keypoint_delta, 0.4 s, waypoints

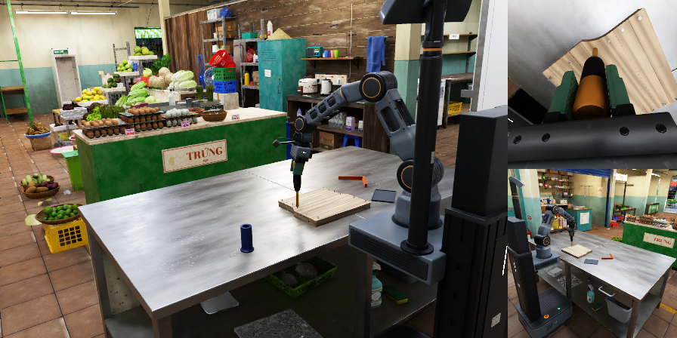R 153 465 1558, -20 98 -3, -14 0 99, 33. Base. Camera 1415, -1 28 96, 100 4 0

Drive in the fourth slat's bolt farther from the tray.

R500505500495499532504499468 B500500500
